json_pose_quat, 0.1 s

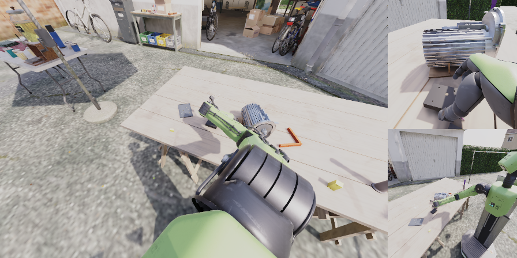R 334 -640 55, 14 -55 -83, -94 -33 6, 51, tips 15 2 124, 15 92 125, 6 44 74, -10 40 66. Base. Head -48 50. Camera 102 -58 658, 43 -48 -77, -74 -67 0
{"arm": {"position": [0.334, -0.640, 0.055], "rotation": [0.193, 0.785, -0.545, 0.223], "gripper": 0.051, "thumb": [0.015, 0.002, 0.124], "index": [0.015, 0.092, 0.125], "middle": [0.006, 0.044, 0.074], "ring": [-0.010, 0.040, 0.066]}, "base": [0.000, 0.000, 0.000], "head": [-0.838, 0.871]}

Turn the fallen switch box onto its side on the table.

{"arm": {"position": [0.335, -0.641, 0.052], "rotation": [0.189, 0.784, -0.546, 0.228], "middle": [0.006, 0.044, 0.075]}, "head": [-0.836, 0.872]}
